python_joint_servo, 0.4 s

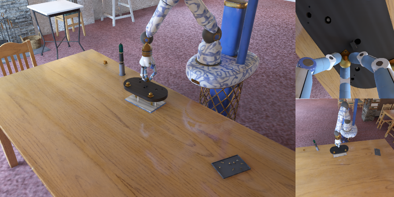R joints 23 31 -12 122 14 30 10, 385 -201 150, 0 3 -100, 58 -82 -2, 15, tips 0 -15 146, 13 9 147, -12 8 147. Torso joints 596. Base. Camera 1385 844 933, -58 -61 -54, -72 69 0
arm.servo_j([0.395, 0.533, -0.202, 2.124, 0.250, 0.522, 0.167])
arm.gripper.move(0.015)
arm.move_thumb(0.000, -0.015, 0.146)
arm.move_index(0.013, 0.009, 0.147)
arm.move_middle(-0.012, 0.008, 0.147)
torso.move(0.596)
base.move(0.000, 0.000, 0.000)

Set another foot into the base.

arm.servo_j([0.530, 0.634, -0.253, 1.990, 0.313, 0.574, 0.189])
arm.gripper.move(0.000)
arm.move_thumb(-0.001, -0.007, 0.142)
arm.move_index(0.001, 0.001, 0.140)
arm.move_middle(-0.002, 0.003, 0.142)
